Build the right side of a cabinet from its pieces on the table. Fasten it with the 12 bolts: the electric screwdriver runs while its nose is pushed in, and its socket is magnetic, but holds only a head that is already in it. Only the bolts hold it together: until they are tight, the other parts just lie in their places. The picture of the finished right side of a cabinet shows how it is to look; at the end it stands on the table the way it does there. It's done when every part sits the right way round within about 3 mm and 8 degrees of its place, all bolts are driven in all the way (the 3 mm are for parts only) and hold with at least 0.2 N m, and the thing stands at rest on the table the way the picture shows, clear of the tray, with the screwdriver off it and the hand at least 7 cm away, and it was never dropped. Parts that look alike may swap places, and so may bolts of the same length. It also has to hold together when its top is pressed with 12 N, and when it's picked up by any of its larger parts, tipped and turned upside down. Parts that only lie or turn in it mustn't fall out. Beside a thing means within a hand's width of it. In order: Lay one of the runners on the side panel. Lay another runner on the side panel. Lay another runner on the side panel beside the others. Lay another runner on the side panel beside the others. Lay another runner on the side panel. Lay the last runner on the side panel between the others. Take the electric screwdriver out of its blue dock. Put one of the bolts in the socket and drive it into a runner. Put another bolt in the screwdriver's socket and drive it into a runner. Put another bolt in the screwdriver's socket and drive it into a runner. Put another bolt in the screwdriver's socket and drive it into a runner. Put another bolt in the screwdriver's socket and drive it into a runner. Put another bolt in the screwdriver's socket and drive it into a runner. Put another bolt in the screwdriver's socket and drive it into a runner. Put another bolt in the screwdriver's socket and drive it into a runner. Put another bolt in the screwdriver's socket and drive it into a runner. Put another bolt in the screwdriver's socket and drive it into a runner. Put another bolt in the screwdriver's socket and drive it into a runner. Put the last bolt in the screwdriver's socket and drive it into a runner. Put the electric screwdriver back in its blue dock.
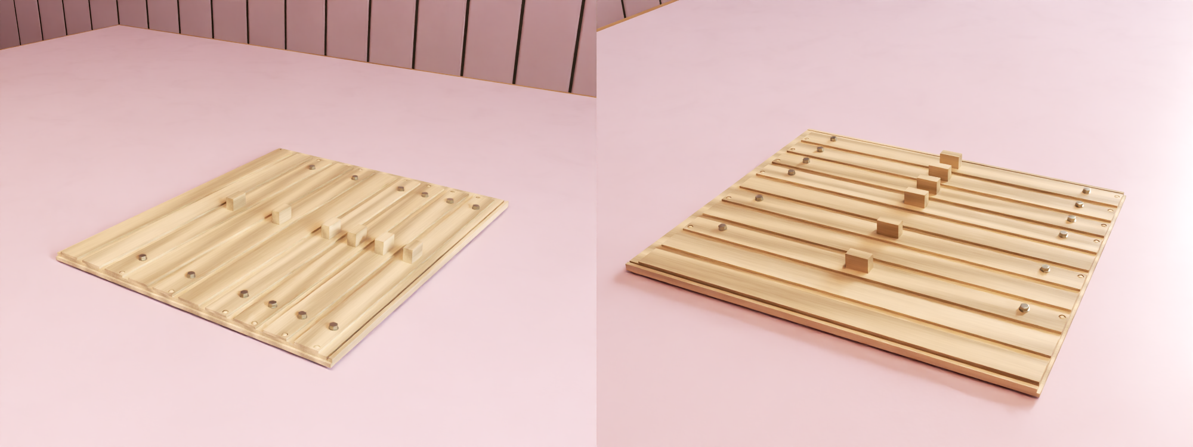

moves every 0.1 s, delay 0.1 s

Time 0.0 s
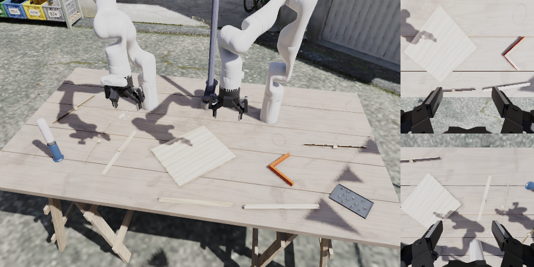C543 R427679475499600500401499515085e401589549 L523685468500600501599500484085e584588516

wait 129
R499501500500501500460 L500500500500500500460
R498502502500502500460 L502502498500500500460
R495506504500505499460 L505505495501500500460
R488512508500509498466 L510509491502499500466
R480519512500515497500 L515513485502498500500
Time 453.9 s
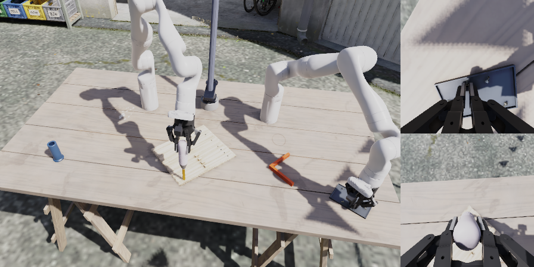C543 R481708447492594466402500521035e445595530 L651753416499600499445500583006e631627477

R499505500 L500499501
L500496500
R500505500 L500491499
L500486499
L500486500
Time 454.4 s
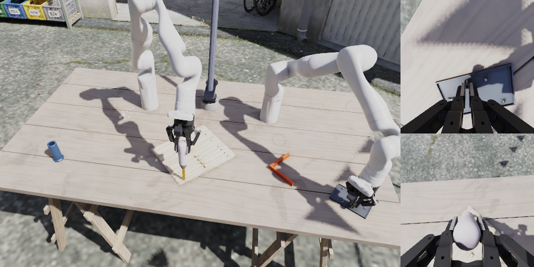C543 R480708447492594466402500522035e445595530 L651750416499600499445500583006e631626478

R500505500 L500488501
L500492500
L500495499
R500505500
hold
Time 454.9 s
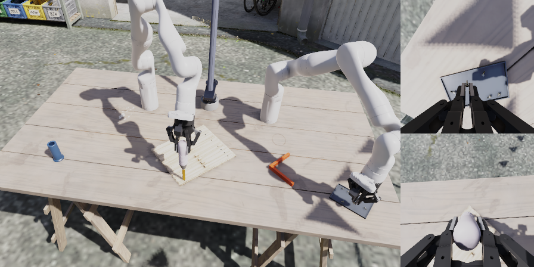C543 R481708447492594466402500521035e445595530 L651746416499600500445500583006e630624479

R500506500
hold
hold
hold
hold
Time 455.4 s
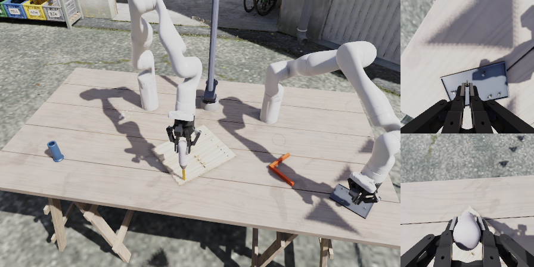C543 R481708447492594466402500521035e445595530 L651746416499600500445500583006e630624479

hold
hold
hold
hold
hold
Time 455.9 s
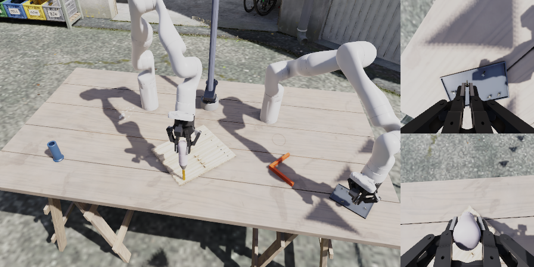C543 R481708447492594466402500521035e445596530 L651746416499600500445500583006e630624479

hold
hold
hold
hold
hold
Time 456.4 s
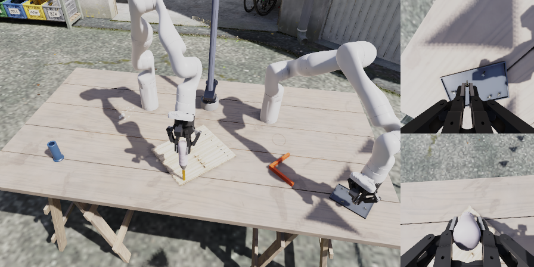C543 R481709447492594466402500521035e445596530 L651746416499600500445500583006e630624479

hold
hold
hold
hold
hold
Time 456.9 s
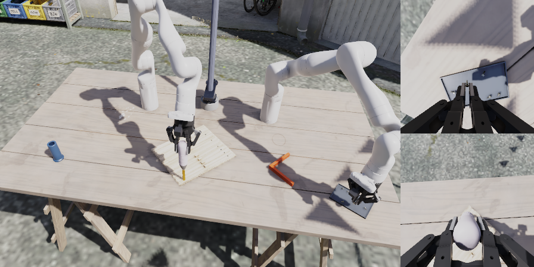C543 R481709447492594466402500521035e445595530 L651746416499600500445500583006e630624479

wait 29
R500502500 L500500500500501500500
R499499500 L501500500500502500500
R498497500500500499500 L501500501500506500500
R496498501500500497500 L501500501500511500500
R493498501499500496500 L501501501500517500500
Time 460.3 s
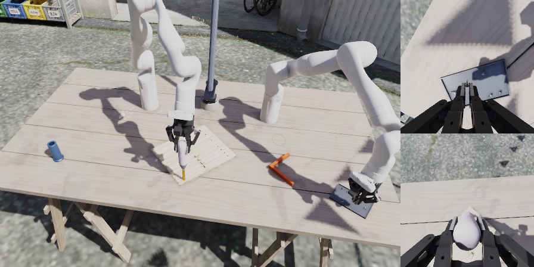C543 R480708447494594465402502521035e443595531 L651746416499600500453500588006e631624480

R492499501499500495500 L503502501500524500500
R490499501499500493500 L504503502501528500500e516505505
R488499502499500492500 L503502501500530500500e522507508
R487499502499500492500 L503502501500530500500
R488500502499500492500 L504502501500530500500
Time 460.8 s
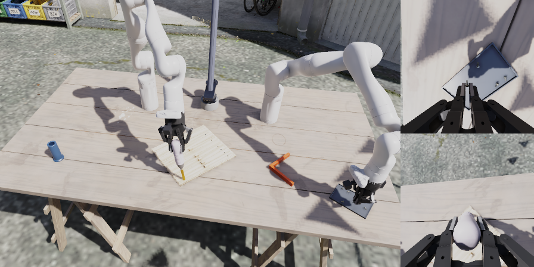C543 R474708448506593464403514521035e434592534 L653747417499600501501499600006e639627483

R487500503499500491500 L503503501500529500500
R486501502500501491500 L503504501500525500500
R486501503499501491500 L502506502500520500500
R488501502499500492500 L501506501500514500500
R489500501499500493500 L500506500500508500500
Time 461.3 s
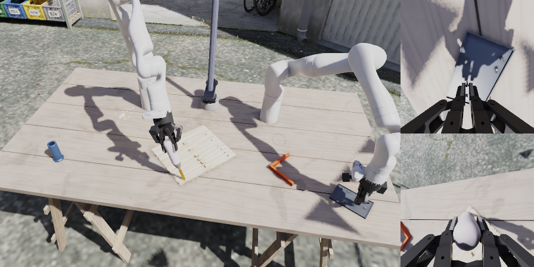C543 R467709449520590461407530520035e421590537 L654750418499600501542500591006e644629484

R491501501499500494500 L500507499500504500500
R492500500500500495500 L500507500
R494499500500500497500 L500506500
R496498501500500498500 L500505501
R498495501499500498500
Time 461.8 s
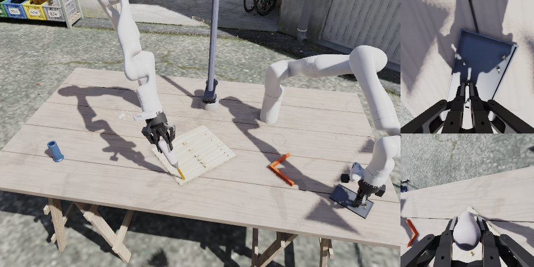C543 R463709450527588460409537520035e413591537 L654753417499600501545500589006e645631483

R498493501 L500501500
R498494500500500499500
R501494500501501499500 L500500500500500500514
R505492502501502499500 L500500500500500500506
R510489505502504498500 L500500500
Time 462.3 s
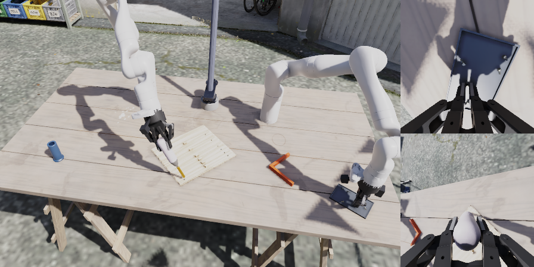C543 R464706450528587460410539521035e412590539 L654753418499600501545500589020e645631483

R519489508505509497500 L500500500
R527491512507513497500
R533494515509515496500e537494507
R535496516509517495500e541495508 L500499500
R537498517510518495500e541498506 L500497500500499500500
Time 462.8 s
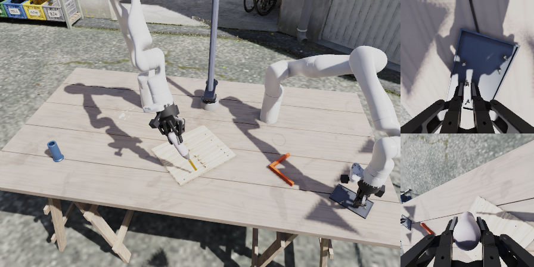C543 R477703456526591466421540547035e427588542 L654753418499600501545500589012e645631483

R538499517510519496500e540500506 L500495500500497500500
R538499517510519496500e539502506 L500494500500495500500
R540500518510519496500e539503506 L499495501500491500500
R540500518510520497500e540505507 L498495501500487501497
R541500519510520497500e541506508 L498496501501481501500
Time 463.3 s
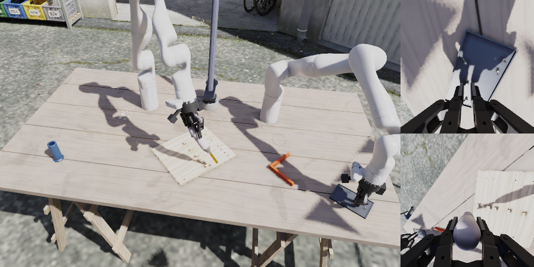C543 R497703465521595475446532578035e448589545 L653751418499600500533500595012e643629484

R542500519510521497500e543508509 L498497501501476500500
R542498518509521498500e543510511 L497498501501472500500e485494494
R540498517509520499500e544513511 L497499501501470501500e481493493
R536499516508518499500e540514510 L497500501501470501500
R529500513506515499500 L496500501501470500500
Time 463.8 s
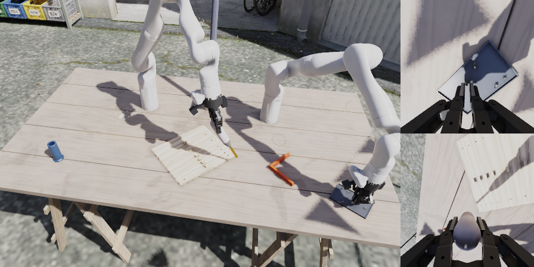C543 R518703475517597485480518596035e470595551 L652750418497600501483498598008e636627481

R523500510505512499500 L497499501501470500500
R515499506503508499500 L497500502501470500500
R509498504502504499500 L498500502501469500500
R504498502 L496499501501469500500
L497499501501469500500
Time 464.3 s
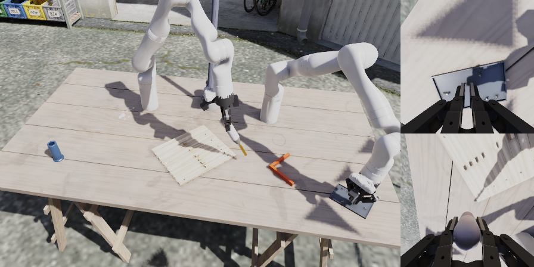C543 R525703478516598488493513599035e476597551 L650749419496600501432496574008e631625479

L497499502501469500500
L497500502501469500500
L497499501502468500500
L497500502502468501500
L497500502502468500500
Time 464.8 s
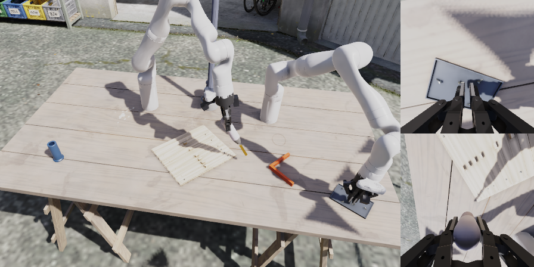C543 R525704478516598488493513599035e476597551 L649749420495600502403495524008e625625477

L497500502502469500500
L496499500502470500500
L498500501502470500500
L496500501502470500500
L496500503502470500500
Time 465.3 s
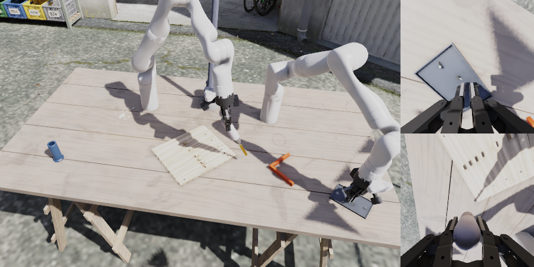C543 R525704478516598488493513599035e476597551 L647749421494600502406495467008e620625474

L497500502502470499500e481502492
L498500501503469499500e475505488
L496500501503469500500
L498500502502470500500
L498500501502475500500
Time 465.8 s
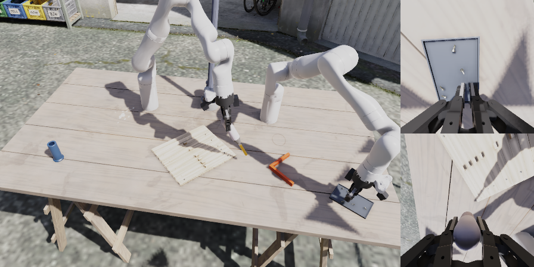C543 R525704478516598488493513599035e476597551 L646749422493600503438498422008e612626471

L498500500502481500500
L499500501502489499500
L499500501501494499500
L499500500500498500500
hold
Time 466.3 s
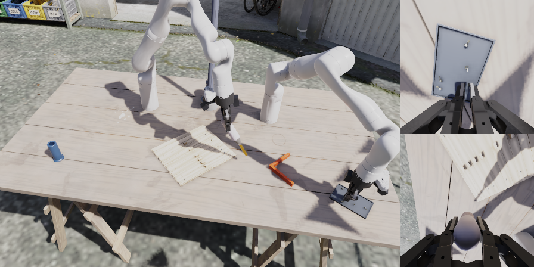C543 R525704478516598488493513599035e476597551 L645749422493600504455500411008e609627470

hold
hold
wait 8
L502501499
L505502498
L509504497
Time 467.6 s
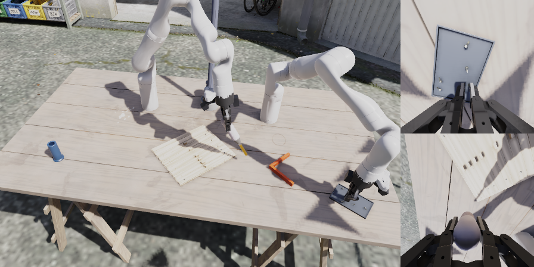C543 R525704478516598488493513599035e476597551 L646749421493600504455500411008e610627469

L510505495
L508506496
L505506497
L503506499
L501505498
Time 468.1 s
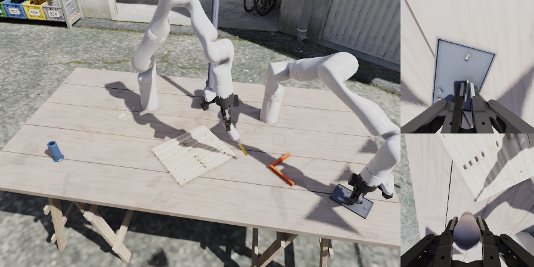C543 R525704478516598488493513599035e476597551 L650752420493600504455500411008e613631468

L499505499
hold
hold
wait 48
L500502500500500500495
hold
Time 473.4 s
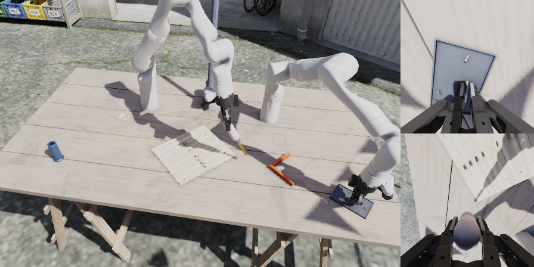C543 R525704478516598488493513599035e476597551 L650753419493600504455500411008e613631467

hold
hold
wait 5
L499500501
L499497501
L499492501
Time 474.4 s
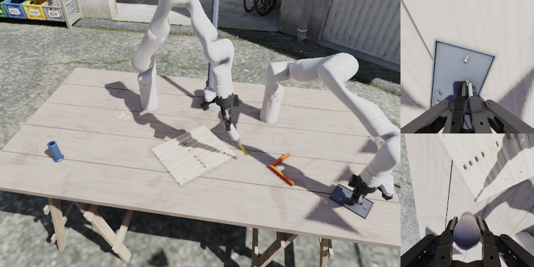C543 R525704478516598488493513599035e476597551 L650753420493600504455500411002e613631468

L500486500
L501484500
L500487499
L500492500
L500496500
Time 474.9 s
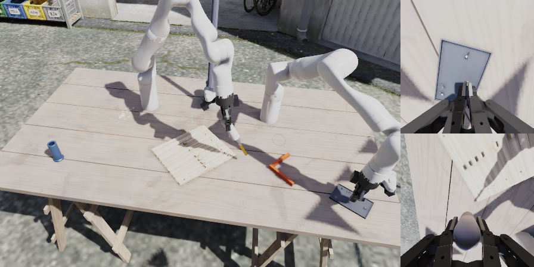C543 R525704478516598488493513599035e476597551 L650747420493600504455500411002e612628469

hold
hold
hold
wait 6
L499500500
L498499501500501501500
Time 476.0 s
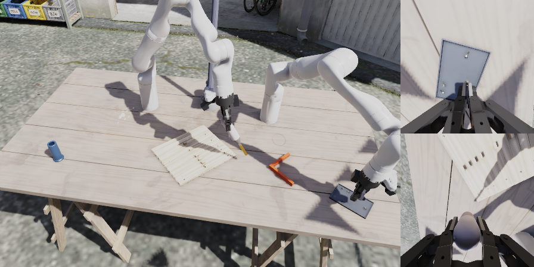C543 R525704478516598488493513599035e476597551 L650746420493600504455500411002e612628469

L495499503500504501500
L489497506499510503500
L481497509499516504500
L476495514498522506500e512482518
L470496519497527508500e520479523
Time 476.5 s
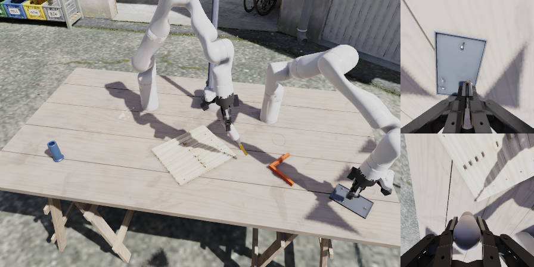C543 R525704478516598488493513599035e476597551 L644745423489599504440497420002e614623474

L467494522496530508500e525478528
L462494522495532509500e529481529
L463494521494532510500e532486529
L464494521493532510500e534491528
L462494521492531510500e531494526
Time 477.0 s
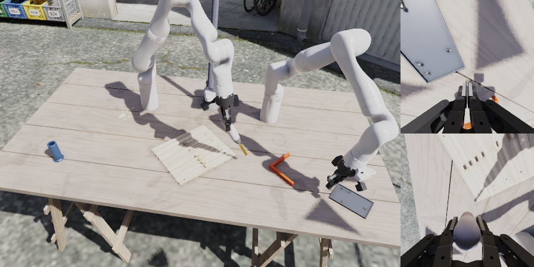C543 R525704478516598488493513599035e476597551 L625743434476597505409479465002e629614488

L461495522491531510500
L463496522491530510500
L465497521490529510500
L466498521490529510500
L464498522489529511500
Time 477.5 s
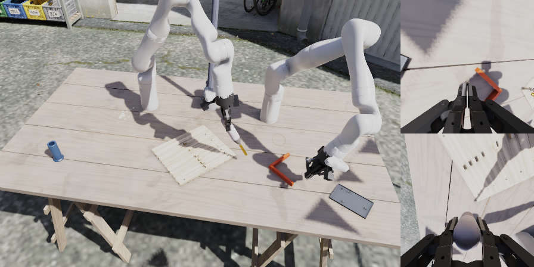C543 R525704478516598488493513599035e476597551 L606740445463593507410462523002e638612497

L462499523487529511500
L463500523486529511500
L461500522485530511500
L461500522485530511500
L462500523484529511500
